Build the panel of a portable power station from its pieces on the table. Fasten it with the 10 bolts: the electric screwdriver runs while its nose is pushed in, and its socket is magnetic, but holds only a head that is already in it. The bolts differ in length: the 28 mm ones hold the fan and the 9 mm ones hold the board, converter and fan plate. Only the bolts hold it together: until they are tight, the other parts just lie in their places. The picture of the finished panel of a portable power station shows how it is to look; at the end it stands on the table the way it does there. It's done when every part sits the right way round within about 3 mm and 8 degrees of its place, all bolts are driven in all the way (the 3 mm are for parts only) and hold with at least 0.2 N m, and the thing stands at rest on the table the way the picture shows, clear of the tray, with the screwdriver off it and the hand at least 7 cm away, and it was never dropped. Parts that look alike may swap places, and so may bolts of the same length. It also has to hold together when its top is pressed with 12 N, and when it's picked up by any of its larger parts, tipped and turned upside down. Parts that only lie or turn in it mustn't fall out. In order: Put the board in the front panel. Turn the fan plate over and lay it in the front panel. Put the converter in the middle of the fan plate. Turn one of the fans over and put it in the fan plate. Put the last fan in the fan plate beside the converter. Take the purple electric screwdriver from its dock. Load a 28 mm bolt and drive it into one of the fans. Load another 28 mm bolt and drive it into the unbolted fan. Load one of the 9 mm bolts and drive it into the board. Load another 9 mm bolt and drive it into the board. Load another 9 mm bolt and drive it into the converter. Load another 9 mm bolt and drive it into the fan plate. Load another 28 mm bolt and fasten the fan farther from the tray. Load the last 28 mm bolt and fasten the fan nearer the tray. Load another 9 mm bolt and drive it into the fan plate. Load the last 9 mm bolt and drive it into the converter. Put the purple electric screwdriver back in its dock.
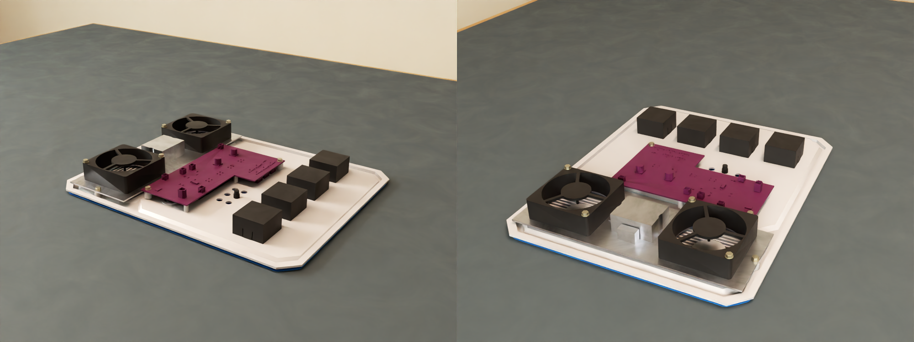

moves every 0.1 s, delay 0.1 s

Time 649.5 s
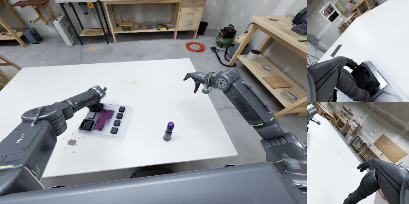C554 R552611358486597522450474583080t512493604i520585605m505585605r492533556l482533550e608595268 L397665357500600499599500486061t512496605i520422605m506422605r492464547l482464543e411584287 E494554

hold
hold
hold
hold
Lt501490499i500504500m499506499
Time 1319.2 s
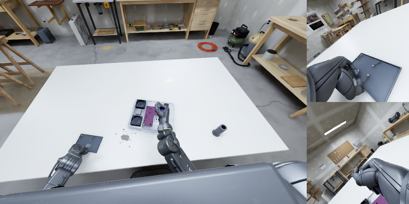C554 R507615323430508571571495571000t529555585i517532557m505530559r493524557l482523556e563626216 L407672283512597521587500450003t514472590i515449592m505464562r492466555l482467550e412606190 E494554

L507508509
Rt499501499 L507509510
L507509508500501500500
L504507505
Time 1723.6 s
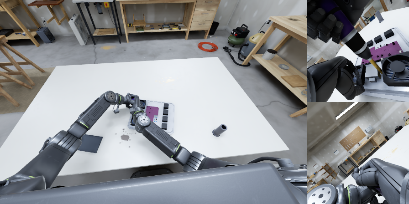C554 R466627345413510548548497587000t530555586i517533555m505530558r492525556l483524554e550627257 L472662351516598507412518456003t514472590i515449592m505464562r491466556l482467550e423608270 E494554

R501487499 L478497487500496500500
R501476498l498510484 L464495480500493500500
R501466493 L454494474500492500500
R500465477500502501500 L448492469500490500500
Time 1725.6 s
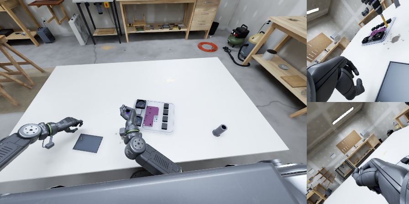C554 R461610320418509557557500582000t529555585i517533555m505530558r493525557l483524554e546624239 L392649312511598515442518421003t514472590i515449592m505464562r491466556l482467550e378578222 E494554

R501499499l499511485 L489519492
Ri500505492 L496513496500499501500
hold
hold
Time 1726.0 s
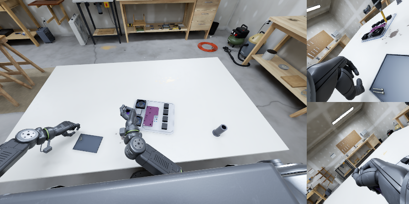C554 R461610320418509557557500582000t529555585i517533555m505530558r493525557l483524554e546624238 L388654309511598514444518419003t514472590i515449592m505464562r491466556l482467550e380581220 E494554

L501500499
hold
hold
hold
Rt500501500
hold
Rl498511485
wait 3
Rl499511486
hold
Ri499505492
hold
Rr498510486
hold
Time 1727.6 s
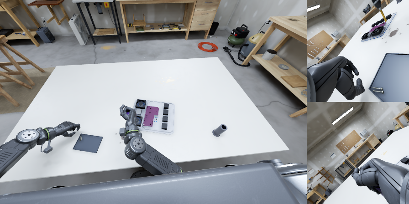C554 R461610320418509557557500582000t529555586i517533555m504530558r492525556l482524554e546624238 L388654309510598514444518419003t514472590i515449592m505464562r491466556l482467550e380581220 E494554

hold
Rt499502499
hold
hold
hold
Rr499510486
Rt499501499l500511485
Rl499511485
Rl500511485
Rl499511485
hold
Rm500508486r499510487
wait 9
Rr500510487
hold
hold
hold
hold
Rr499510487
hold
hold
Rt500500499
Rl498510486
Rr498510487
hold
Rt499500501
hold
hold
Rt500501500
Rm501508486l499511485
hold
Rr499510487l500511485
hold
hold
Rt500502499
hold
hold
Rt499501499
hold
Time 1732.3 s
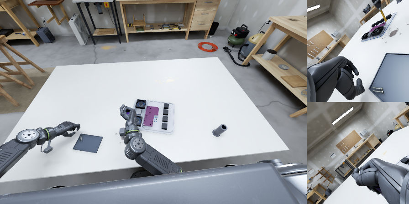C554 R461610320418509557557500582000t529555585i517533555m505530558r493525556l482524554e546624238 L388654309510598514444518419003t514472590i515449592m505464562r491466556l482467550e380581220 E494554

hold
hold
hold
hold
Rm500508486
hold
hold
hold
Rr500510487
Rl499510485
hold
Rr499510487
hold
hold
hold
hold
hold
hold
hold
hold
Rr498510487
Rl499511486
hold
hold
hold
Rr499510487
hold
hold
hold
hold
Ri499505491
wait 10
Rr500510487
Rl499510485
hold
Rr499510487
Ri499505492
hold
hold
Rl499511485
hold
hold
hold
hold
hold
hold
Rr498510487
hold
Rt499500499l500511485
hold
hold
Rt499501500r499510487
hold
hold
hold
Rl499511485
hold
hold
hold
hold
hold
hold
hold
Rt500502500
hold
hold
L501499499500501500500t500501501
Rt499502498l498510485 L500500499499504501500
Rr500510487 L500501498498508503500t500503500i499498499
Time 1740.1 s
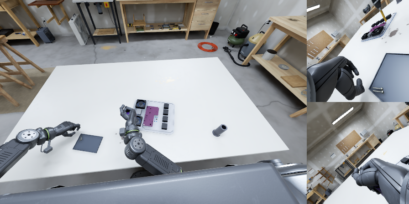C554 R461610320418509557557500582000t529555586i517533555m505530558r492525556l482524554e546624238 L388654309510598514444518419003t514472590i515449592m505464562r491466556l482467550e380582220 E494554

L498501498497513505500
L497502497496517506500t500503500i499497500
Rr499510487l499511486 L496502497495520507500
L496502497495521507500t500503500i499496500
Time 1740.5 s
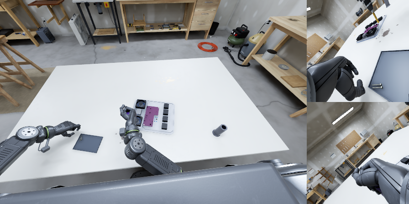C554 R461610320418509557557500582000t529555585i517533555m505530558r493525556l482524554e546624238 L387655309507599510433512427007t514475590i515446591m505463562r491466556l482467550e380582223 E494554

Rt499501499 L496501497495521507500i500497500
L496501497495521507500t500503500i500497500
Rl499511485 L496501496494522508500t500503500i500498500
L496501496494522508500t500504500i500497500
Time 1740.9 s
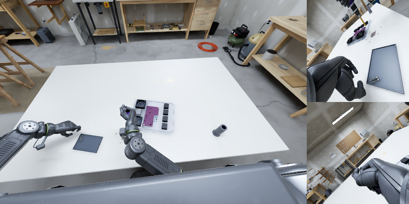C554 R461610320418509557557500582000t529555585i517533555m505530558r493525556l482524554e546624238 L386656308501600504418503444012t514478590i514443592m505463562r491466556l482467550e380583228 E494554

L496502497495521508500t500504500i500497500
Rt500501499i500506492 L497504497495519507500
L498509498496517506500
L499514497497513504500i499499500
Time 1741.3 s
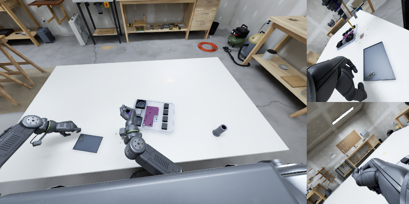C554 R461610320418509557557500582000t529555585i517533555m505530558r493525556l482524554e546624238 L384657307494600499407494463017t514482590i514440592m505463562r491466556l482467550e381584234 E494554

L500517498498509503500
Rr498510487 L500516499
L501511499
Rl500511485
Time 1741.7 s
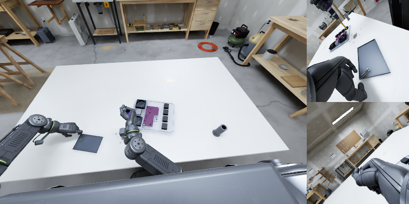C554 R461610320418509557557500582000t529555585i517533555m505530558r493525556l482524554e546624238 L383663306491600497404490473018t514482590i514439592m505463562r491466556l482467550e383587238 E494554

hold
Rt499500500m499508486 L501500499
hold
Rr499510487
Rl499511485
hold
hold
Rt500501500
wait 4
Ri499506492m500508486
Rl498510485
hold
hold
hold
Rt499502499
